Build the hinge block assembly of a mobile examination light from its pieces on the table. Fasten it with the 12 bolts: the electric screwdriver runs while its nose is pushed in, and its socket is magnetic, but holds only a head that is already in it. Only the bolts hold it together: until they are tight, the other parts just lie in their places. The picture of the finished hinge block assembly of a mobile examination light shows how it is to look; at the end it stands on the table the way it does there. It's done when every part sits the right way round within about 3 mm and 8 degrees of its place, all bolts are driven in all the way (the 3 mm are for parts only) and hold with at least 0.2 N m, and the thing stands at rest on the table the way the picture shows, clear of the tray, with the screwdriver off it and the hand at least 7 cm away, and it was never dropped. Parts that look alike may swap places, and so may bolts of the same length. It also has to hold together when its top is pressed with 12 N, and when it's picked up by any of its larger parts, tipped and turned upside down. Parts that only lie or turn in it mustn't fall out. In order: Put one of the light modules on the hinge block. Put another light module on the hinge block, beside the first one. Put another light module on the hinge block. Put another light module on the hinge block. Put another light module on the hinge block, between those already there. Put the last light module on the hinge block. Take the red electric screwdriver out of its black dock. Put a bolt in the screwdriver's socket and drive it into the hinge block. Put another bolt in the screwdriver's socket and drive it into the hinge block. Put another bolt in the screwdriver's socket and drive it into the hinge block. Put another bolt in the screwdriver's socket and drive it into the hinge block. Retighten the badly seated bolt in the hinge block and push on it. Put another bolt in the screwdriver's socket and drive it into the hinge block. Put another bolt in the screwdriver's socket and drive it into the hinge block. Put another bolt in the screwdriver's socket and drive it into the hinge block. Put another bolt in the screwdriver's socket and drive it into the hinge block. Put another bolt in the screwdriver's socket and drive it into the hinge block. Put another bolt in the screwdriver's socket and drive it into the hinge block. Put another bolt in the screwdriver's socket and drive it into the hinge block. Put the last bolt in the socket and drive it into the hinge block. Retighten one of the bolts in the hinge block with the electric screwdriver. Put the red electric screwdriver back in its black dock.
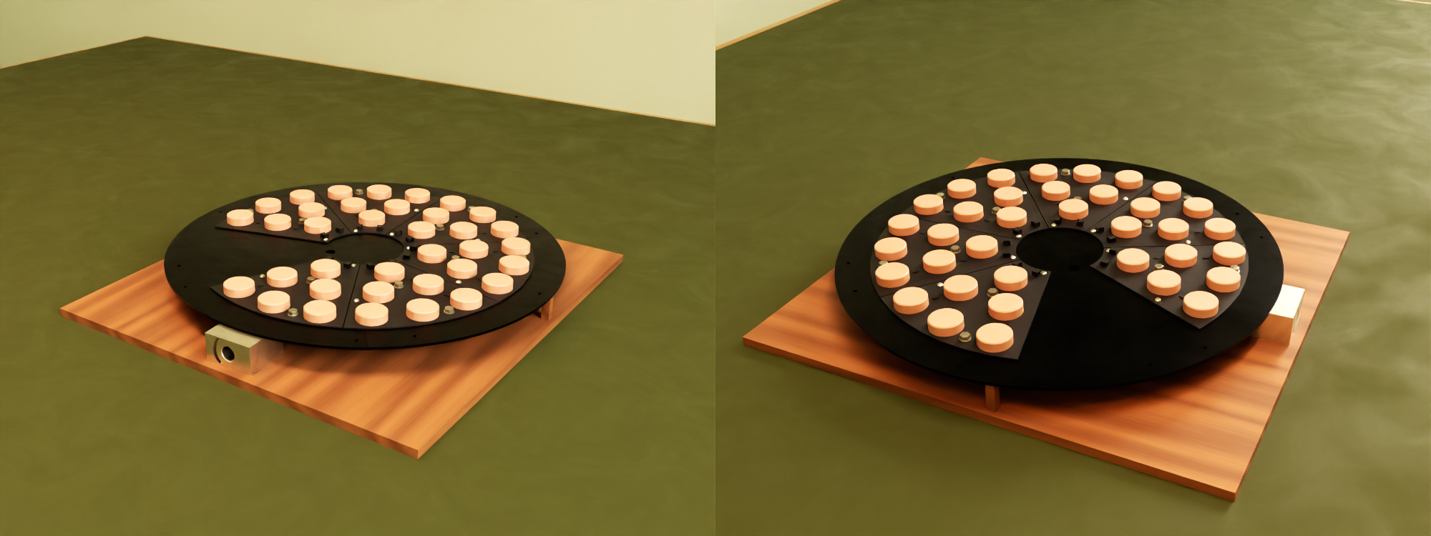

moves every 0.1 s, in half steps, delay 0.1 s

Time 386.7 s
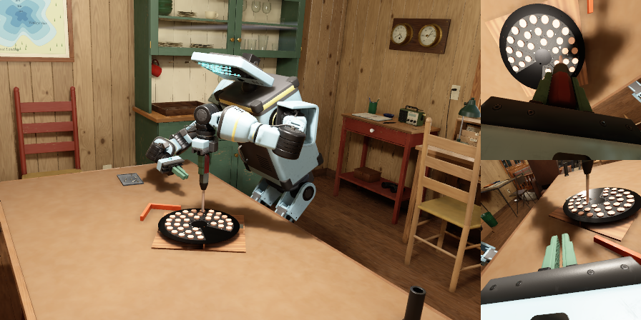C517 R450661685570529434432500427007e430653796 L475635627499600500546501589032e547596602

L529508496
L513508499
L503506500
hold
hold
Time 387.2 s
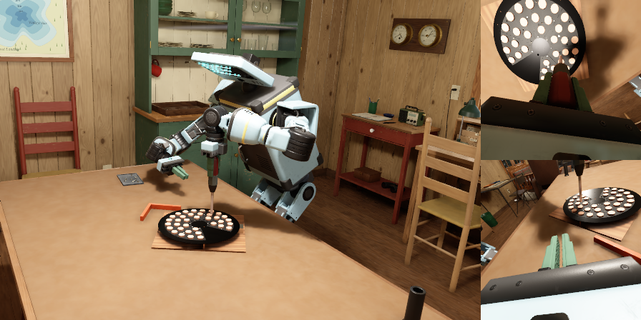C517 R450661685570529434432500427007e430653796 L480637627500600500546500589032e551597602

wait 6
L500500500
L500504500
L500506500
L500506500
L500506500
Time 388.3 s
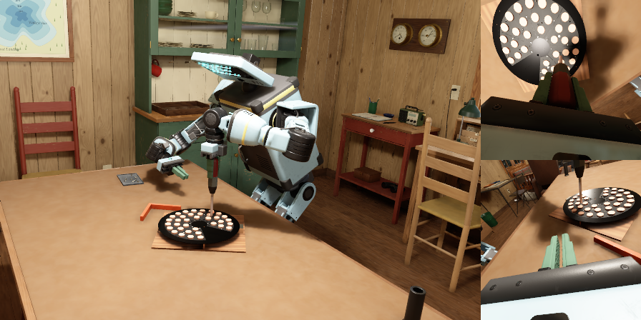C517 R450661685570529434432500427007e430653796 L480638627500600500546500589032e552597601

L500506500
L500504500
L500502503
L500502503
L500502500
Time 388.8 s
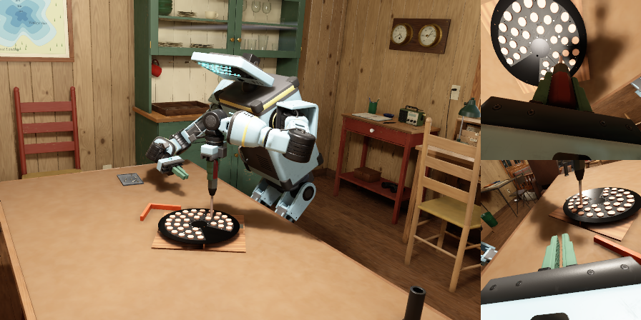C517 R450661685570529434432500427007e430653796 L480640627500600500546500589032e552598601

L500502500
L500498500
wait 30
L500500500
hold
L500502500500488500500
L500502500500474500500
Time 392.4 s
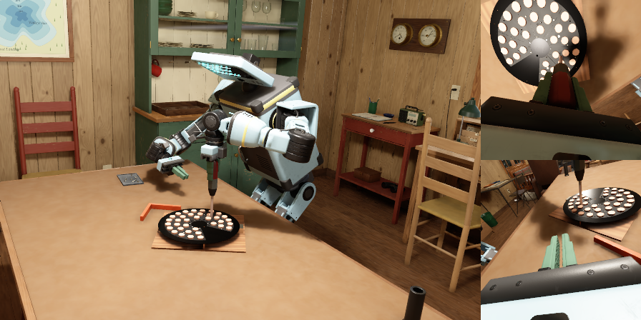C517 R450661685570529434432500427007e430653796 L480640627500600500543500590032e552598601

L500504500500466500500
L500504500500462500500
L500504500500460500500
L500504500501458502500
L500502500501458502500
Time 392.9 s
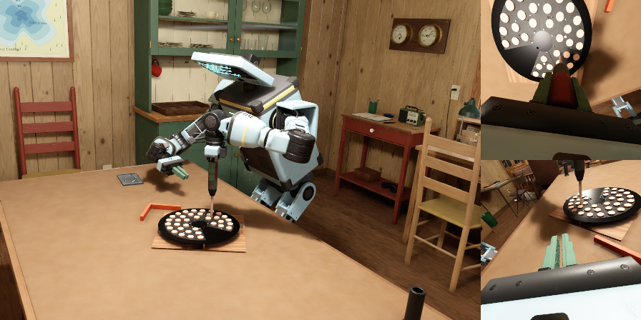C517 R450661685570529434432500427007e430653796 L480640627500600500508500600032e552598601

L498502501500458500500
L498504501500458500500
L500504500500458500500
L500502500501458502500e503496500
L500502500501458502500
